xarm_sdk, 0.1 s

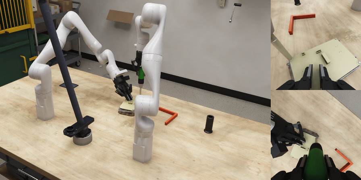R 496 -57 227, 0 2 -100, 59 -80 -2, 35. L 446 2 60, -19 -72 -66, -96 26 -1, 14. Camera -912 -861 917, 77 46 -45, 52 -85 2
right.set_servo_cartesian([496.4, -56.7, 226.8, -179.0, -0.5, 36.5])
right.set_gripper_position(352)
left.set_servo_cartesian([446.5, 1.8, 59.9, -179.5, -48.5, -105.7])
left.set_gripper_position(142)

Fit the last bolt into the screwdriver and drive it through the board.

right.set_servo_cartesian([496.4, -57.7, 222.8, -179.0, -0.5, 36.5])
right.set_gripper_position(257)
left.set_servo_cartesian([445.7, 2.1, 50.1, -179.8, -47.9, -105.3])
left.set_gripper_position(139)
